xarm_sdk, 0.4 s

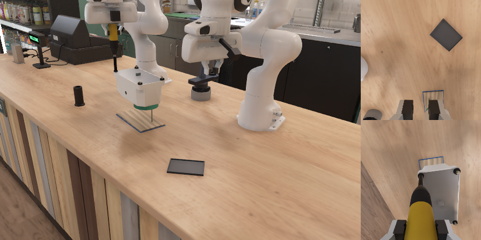R 427 -102 355, 0 1 -100, -96 28 0, 32. L 400 383 299, 0 0 -100, 97 -22 0, 17. Camera 1115 960 547, -65 -64 -42, -71 70 2
right.set_servo_cartesian([427.2, -101.6, 354.9, -179.9, 0.4, -106.3])
right.set_gripper_position(344)
left.set_servo_cartesian([400.1, 383.4, 299.5, 180.0, 0.1, 77.0])
left.set_gripper_position(183)

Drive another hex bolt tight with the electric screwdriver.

right.set_servo_cartesian([419.0, -100.5, 374.0, -180.1, 0.2, -106.3])
right.set_gripper_position(0)
left.set_servo_cartesian([400.0, 383.3, 299.5, 180.0, 0.1, 77.0])
